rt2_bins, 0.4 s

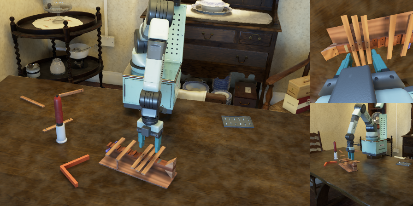R 439 88 105, 1 2 -100, -24 -97 -2, 60. Camera 1684 339 1072, -84 -16 -51, -21 98 4

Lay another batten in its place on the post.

0 96 94 139 126 128 120 53
